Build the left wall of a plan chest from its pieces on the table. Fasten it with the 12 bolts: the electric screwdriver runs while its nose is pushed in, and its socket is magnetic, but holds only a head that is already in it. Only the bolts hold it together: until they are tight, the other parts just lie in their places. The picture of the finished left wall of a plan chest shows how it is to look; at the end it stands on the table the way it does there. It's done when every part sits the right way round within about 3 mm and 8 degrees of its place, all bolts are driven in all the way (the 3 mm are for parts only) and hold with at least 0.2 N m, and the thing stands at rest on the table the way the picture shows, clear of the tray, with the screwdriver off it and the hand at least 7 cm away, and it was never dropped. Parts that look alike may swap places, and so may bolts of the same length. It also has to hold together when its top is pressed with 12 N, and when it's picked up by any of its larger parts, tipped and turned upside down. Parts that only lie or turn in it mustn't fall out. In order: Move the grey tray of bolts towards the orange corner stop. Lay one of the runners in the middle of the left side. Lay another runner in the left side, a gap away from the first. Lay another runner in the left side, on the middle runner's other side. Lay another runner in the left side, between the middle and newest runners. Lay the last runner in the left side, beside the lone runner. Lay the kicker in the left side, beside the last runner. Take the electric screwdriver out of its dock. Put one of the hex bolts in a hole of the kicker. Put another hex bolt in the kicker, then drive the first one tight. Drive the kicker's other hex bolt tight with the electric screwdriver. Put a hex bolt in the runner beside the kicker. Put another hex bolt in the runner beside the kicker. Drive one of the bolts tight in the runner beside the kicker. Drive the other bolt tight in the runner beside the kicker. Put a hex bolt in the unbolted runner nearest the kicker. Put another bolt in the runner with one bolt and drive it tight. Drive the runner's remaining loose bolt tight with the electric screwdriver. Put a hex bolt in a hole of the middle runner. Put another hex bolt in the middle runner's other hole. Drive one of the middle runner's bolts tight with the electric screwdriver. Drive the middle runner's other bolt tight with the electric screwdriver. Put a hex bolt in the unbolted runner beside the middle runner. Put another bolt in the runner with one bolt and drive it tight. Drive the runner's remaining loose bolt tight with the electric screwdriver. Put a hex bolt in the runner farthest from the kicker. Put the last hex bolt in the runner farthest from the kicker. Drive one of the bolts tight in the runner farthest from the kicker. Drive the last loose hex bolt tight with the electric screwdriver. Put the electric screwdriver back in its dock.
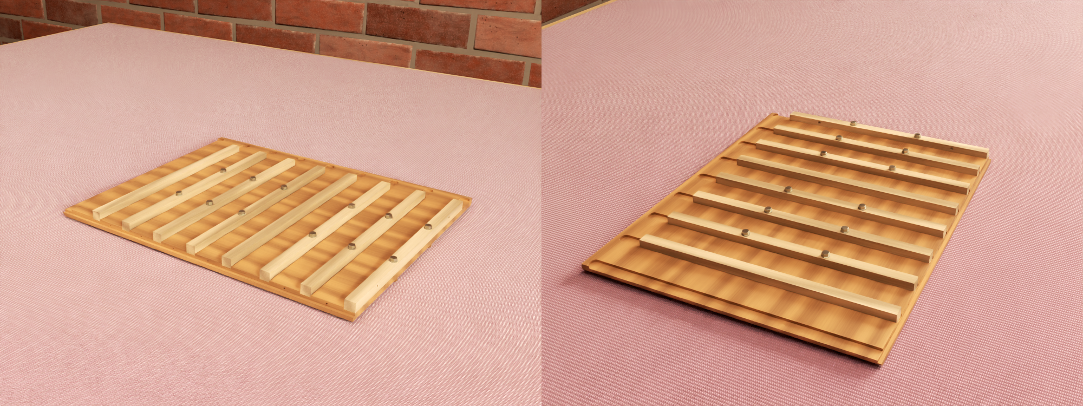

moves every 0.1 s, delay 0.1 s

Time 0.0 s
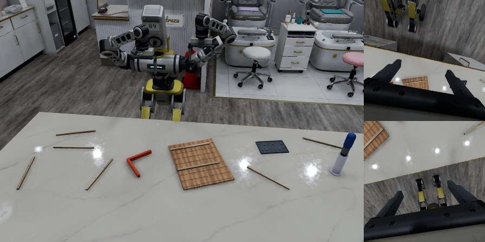C534 R450654593500600500401500511110e396632628 L527646616500600500599500489110e568625664

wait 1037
R500498500 L500498500
R500492500e500492500 L500492500e500492500
R500484500e499483500 L500484500e501483500
R500478500e499477500 L500478500e501477500
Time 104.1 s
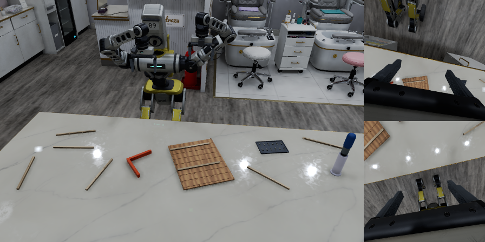C534 R450650593500600500401500511110e396628628 L527642616500600500599500489110e568621664

R500478500e499477500 L500478500e501477500
R500480500e500480500 L500481500e501480500
R500487500 L500487500
L500495500
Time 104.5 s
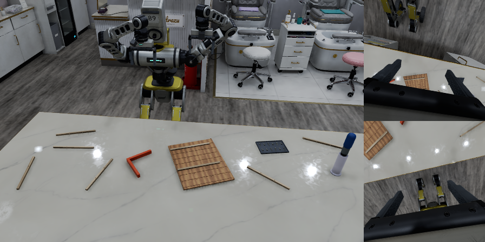C534 R450642593500600500401500511110e396620628 L527634616500600500599500489110e568613664

hold
hold
hold
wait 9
R501500500 L501500501 B501500505
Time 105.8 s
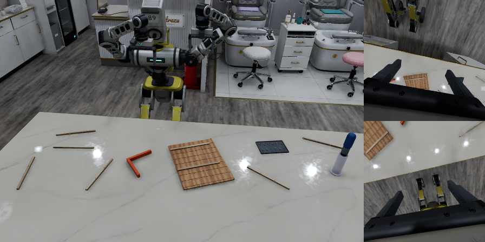C534 R450642593500600500401500511110e397620628 L527633616500600500599500489110e568613664

R504500500500499500500 L503500503500499500500 B503500514
R510500499500497500500 L508500506500497500500e504499510 B506500526
R515500498500496500500 L512500509500496500500e504498517 B509500538
R517500499500495500500 L512500512500495500500e502499520 B512501548
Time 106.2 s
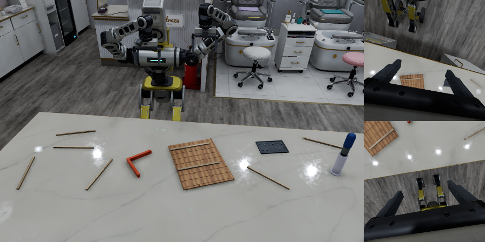C534 R461642590500600500400500500110e405619621 L535633621500600500600500500110e571613673

R517501500500495500500 L511500512500495500500e500500519 B514501557
R516500501500496500500 L510500511500496500500e499500518 B515501564
R513500502500496500500 L507500511500496500500e498500515 B516501570
R510500503500497500500 L505500510500497500500e497499512 B517501574
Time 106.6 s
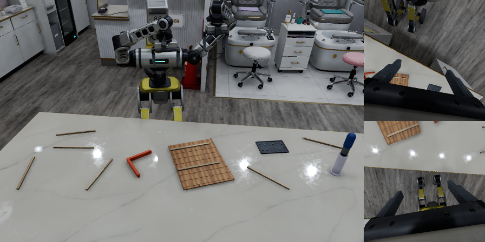C534 R487642587500600500403500474110e426619606 L550634636500600500597500526110e571613696

R508500502500498500500 L504500507500498500500 B518501576
R505500501500498500500 L502499505 B518501576
R502500501 L501500502501499500500e497498503 B517501575
L500500500 B517501571
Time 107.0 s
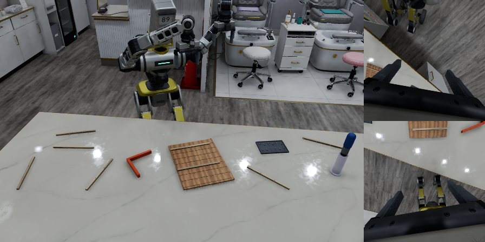C534 R513642589499600500414499450110e450619594 L562634652499600500587501550110e566613715

R497500499499501499500 L499499497500501499500 B516501565
R494500496500502500500 L499500493500502499500e504501493 B514501558
R492500494500503500500 L499500491500503500500 B511501549
R491499493500504500500 L499500489500503500500e509501489 B509501539
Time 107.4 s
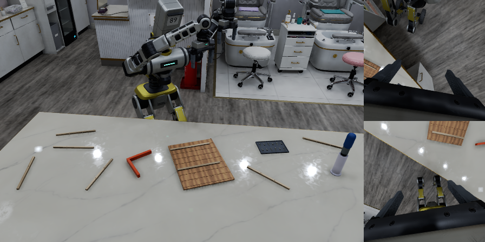C534 R530642592499600500422499437110e466619585 L568634662500600500578500563110e562613725

R489499492500504500500 L498499486500504500500e512500486 B506500529
R487500490500504500500 L498500484500505500500e511500485 B504500517
R485501489500505500500 L498500483500505500500e509498485 B502500505
R484500489500506500500 L498500481500505500500 B504500492
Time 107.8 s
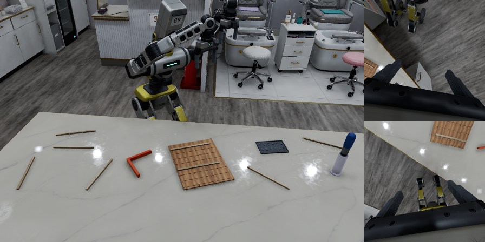C534 R530642590500600499422499438110e467619579 L569633660500600500579500562110e565612723

R484500488500506500500 L497500480500505500500e504495484 B509500478
R483500487500506500500 L496500479500506500500 B515499465
R484501488501506500500 L497501479500506500500 B521499454
R484500491501505500500 L496500481500505500500 B525499444
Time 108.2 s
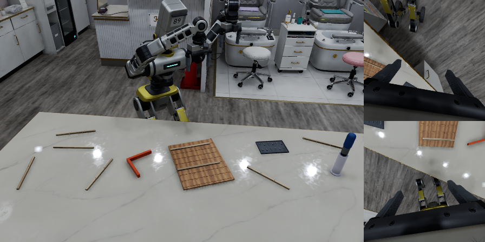C534 R517642575500600500411500454110e454620571 L568633637500600500589500546110e573609701

R486500493500505500500 L496500483500505500500e501496486 B528499436
R487500495500504500500 L495500486500504500500 B531498430
R489500496500503500500 L495500490500503500500 B533497427
R492500497500502500500e492498501 L496500493500503500500 B533497426
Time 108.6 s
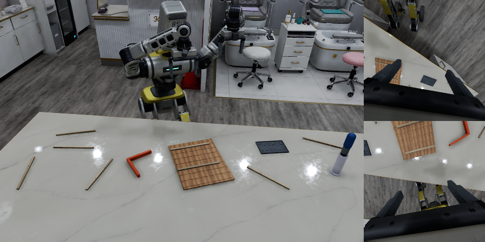C534 R500642556500600500403500476110e439620565 L564633604500600500597500524110e581608672

R495500499 L497500496 B532498427
R499499501 L499500500 B530498430
R503499501 L502500502499499500500 B528498436
R506500501500499500500 L504500505499498500500 B525499444
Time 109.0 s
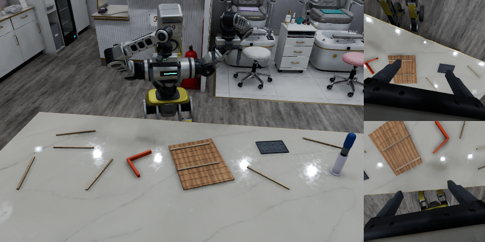C534 R478642538500600500400500501110e418620562 L552633568500600500600500498110e584608626

R510500500500497500500 L507500508500497500500 B520499454
R514500500500496501500 L510500510500496500500 B515500466
R516499500500495501500 L512499512500495500500 B509500479
R518499500500494500500 L514500514500495500500
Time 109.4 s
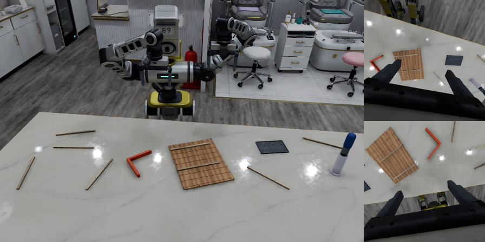C534 R473642531499600500400499507110e416619561 L548633557500600500600500493110e586609611

R518500500500495500500 L513500514500495500500
R515500500500496500500 L510499511500496500500
R509500499 L506500506500497500500
L502501502
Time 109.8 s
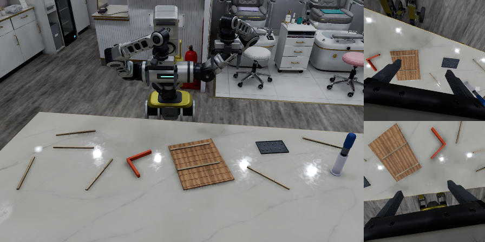C534 R479642532499600500400499501110e422619561 L553633562500600500600500499110e589612614

R500500500
hold
hold
hold
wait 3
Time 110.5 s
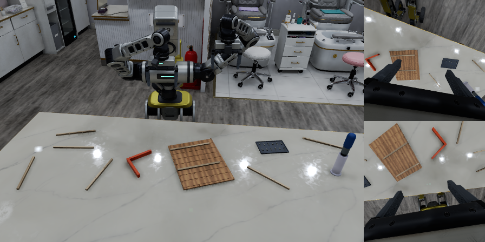C534 R479642531499600500400499501110e422619561 L553633562500600500600500500110e589612614

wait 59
L503500499499499501500
L507499498498496502500
L513497496498493504500
L520497495497490505500e507507509
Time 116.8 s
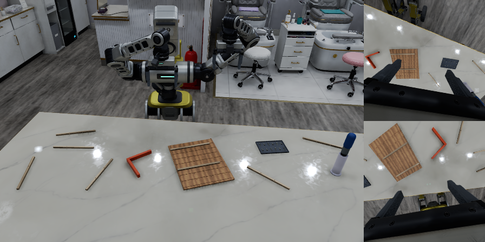C534 R479642531499600500400499501110e422619561 L556633561497600498600503505110e591614615

L526497494495487507500
L532497493494484509500e512513514
L539500492494481510500
L544503493495479511500e514520514
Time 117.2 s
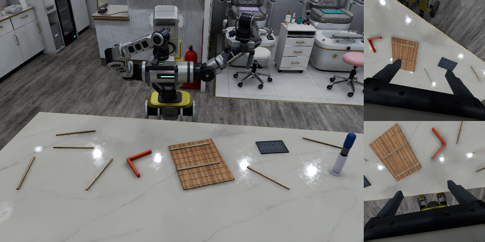C534 R479642531499600500400499501110e422619561 L570632558486598487594517528110e596620621

L549507493495478513500e514523514
L553512494495477514500e516526512
L555519494497476515500
L555526493499476515500e515532505
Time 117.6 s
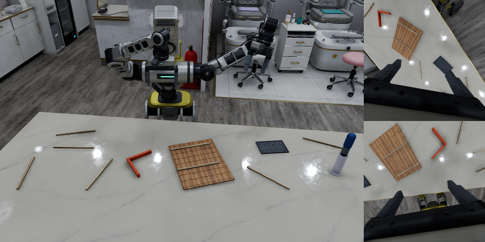C534 R479642532499600500400499501110e422619561 L592637556471592474573539556110e603632626

L554534491500476516500e513532503
L551541490502477516500
L545549488504478515500e511536493
L538554485506480514500
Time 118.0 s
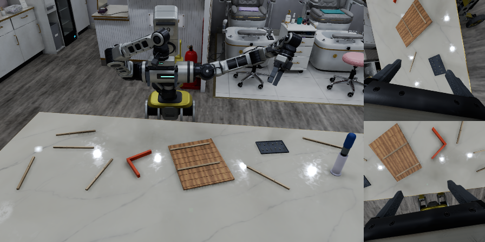C534 R479642531499600500400499501110e422620561 L614655551460584464538551577110e608647625

L531556482507482514500e507533485
L523558480509484512500e505532480
L515557477510486510500
L509555476511488507500e500524474
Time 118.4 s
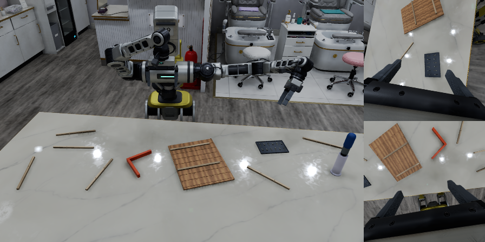C534 R479642531499600500400499501110e422620561 L625680543453580464508545589110e611661617

L504550476511490505500e498519472
Re500501500 L500544476511491503500e496515472
L497539476511493501500e495511472
L495532476511493499500
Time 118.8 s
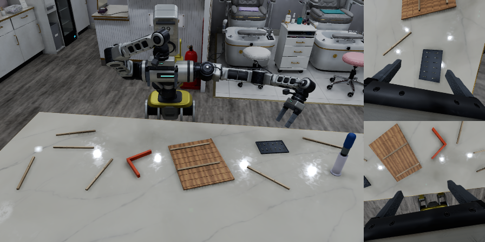C534 R479642531499600500400499501110e422620561 L625700533452583471494530595110e609669605

L495525478509495498500e493502474
L496521483508496497500
L496516484507497496500
L497512487506497496500e495499484
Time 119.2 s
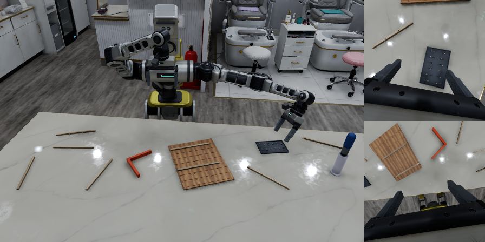C534 R479642532499600500400499501110e422619560 L623708525457587478489519598110e607670596

L499507490504498497500
L500504493503498497500
L499503495502499498500
L500502497
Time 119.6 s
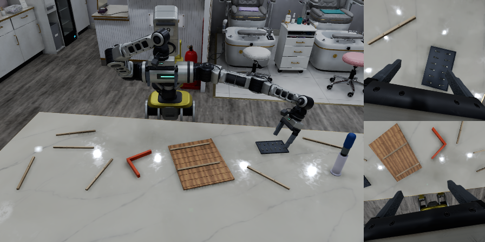C534 R479642531499600500400499501110e422619561 L623712520461591483487513598110e604669589

hold
hold
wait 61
L499501501501500499500
L498502505502500498500
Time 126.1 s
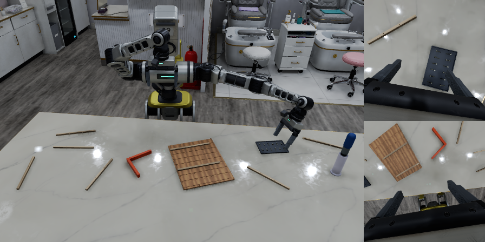C534 R479642531499600500400499501110e422619561 L623712520462591483487513598110e604670589

L497504510503500496500
L494506516505501494500
L491510519506502492500
L491514520506502491500
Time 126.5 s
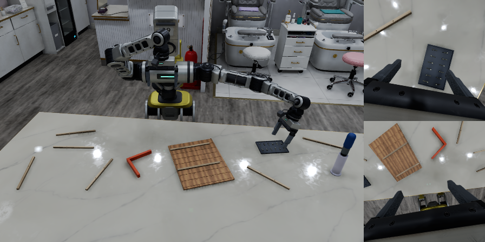C534 R479642531499600500400499501110e422619561 L621714525469594489488508599110e607670597

L492518519506501492500
L494519514505500495500
L497518509503500497500
L499515504
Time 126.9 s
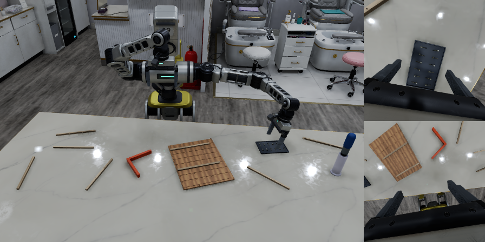C534 R479642531499600500400499501110e422619561 L618721532478597496490501599110e609669603

L500511501
L500507500
L500504500
hold
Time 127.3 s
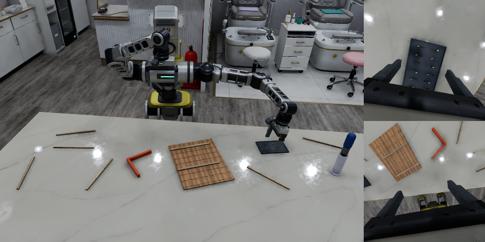C534 R479642531499600500400499501110e422619561 L617726533479598497490501600110e609670604

hold
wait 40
L500501500
L500504500
L500507500501501500500
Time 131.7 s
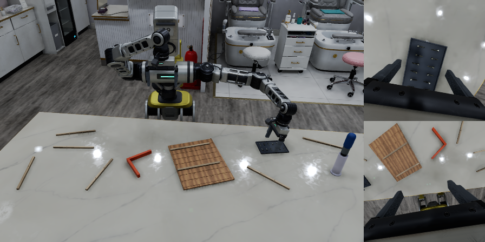C534 R479642531499600500400499501110e422619561 L617727533479598497490501600110e609670604

L499509500
L499510500
L500508500
L500504499
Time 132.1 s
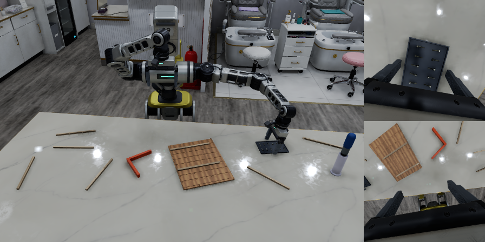C534 R479642531499600500400499501110e422619561 L617731533479598499491500600110e608671603

L500502499
hold
hold
L500500500500500500470
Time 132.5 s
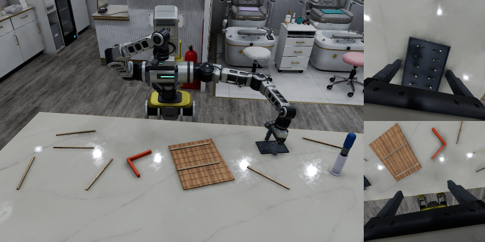C534 R479642531499600500400499501110e422619561 L617731533479598498491500600110e608671602

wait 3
L500499500
L500498500
L500496500
L500491501
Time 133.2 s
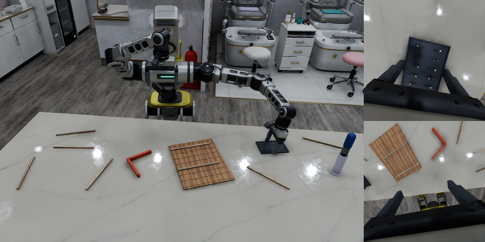C534 R479642531499600500400499501110e422619561 L617731533479598498491500600096e608671603

L500485501
L501481500
L501478499
L501482500
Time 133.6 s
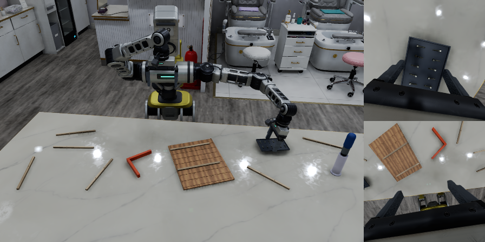C534 R479642531499600500400499501110e422619561 L617725533479598499491499600096e609670603

L499488500
L499493501
hold
hold
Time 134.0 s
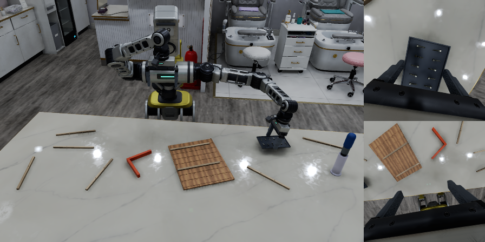C534 R479642531499600500400499501110e422619561 L617723533479598498491500600096e609670603

hold
hold
hold
hold
hold
hold
L500497500
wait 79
R499500500500500500460
R497501499500501500460 L498497501
R495503496499503500460e495498502 L496497503500501499500
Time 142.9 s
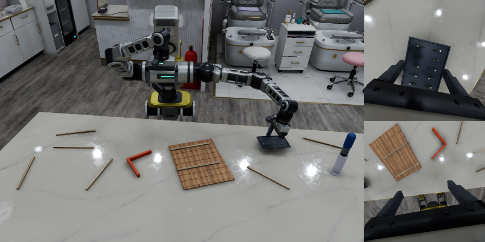C534 R479642531499600500400499501084e422620561 L617723533479598498491500600096e609670603

R488505490498507499461e488494505 L493497504499503499500
R481507485497511499500e483495506 L489497505499504499500
R474511480497514499500 L483496508500505499500
R470515477496517499500 L479496511500506499500
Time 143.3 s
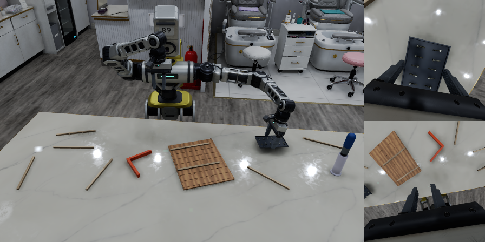C534 R473645526500600497401500514031e415619562 L613723535480598499496501600096e610668607

R466517473495520498500 L473497513500508499500
R463518471495521497500 L469498515500509499500
R462520471495521497500 L465497517499511499500
R463521473495521497500e474509503 L463496519499512499500
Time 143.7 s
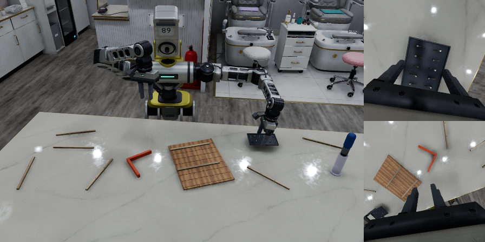C534 R458652514501600490410505542031e403624562 L601723541482598501508501600096e610665613

R462520474495522497500 L462497519499512499500
R461518473494522496500 L461498520500512499500
R459518474494522495500 L461498519500512499500
R458518475495522495500 L460497518500512499500
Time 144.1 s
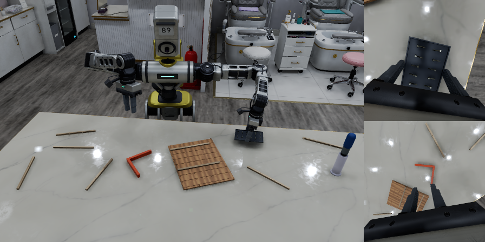C534 R441661502502598482429515569031e392628564 L584723549484599503527502596096e611663618

R458519478495522495500 L460496516500512499500
R459519482495522494500 L460497515500512499500
R458519484495522493500 L460498514500512499500
R456520484495522493500e478512511 L461499513500513499500
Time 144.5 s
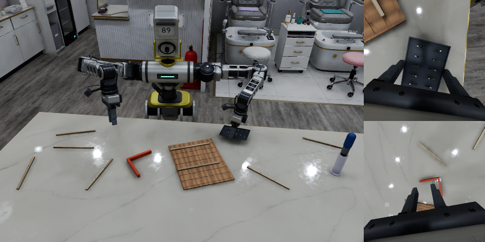C534 R423669492504596474457525587031e382635567 L566723556486599505544501590096e611665614

R455521486495522493500 L459498511500513499500
R456520489494522492500 L457496511500512499500e495511471
R456520491495522491500 L457495510500512500500
R456519494495522491500 L458496508500513500500e489513462
